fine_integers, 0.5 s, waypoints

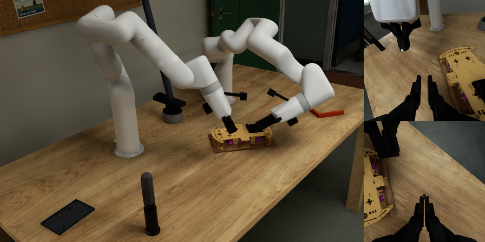R 466 -157 167, 45 13 -88, 57 -81 17, 2. L 527 -28 144, -60 -67 -44, -64 73 -25, 13. Camera 1227 -1187 815, -63 64 -44, 73 68 -6
46556,-15679,16661,28709,9691,7510,200,52694,-2764,14431,5851,-20169,6995,1278

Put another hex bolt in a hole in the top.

46944,-8714,13781,27503,11363,7832,0,51991,-3569,14068,5850,-20171,6998,1278
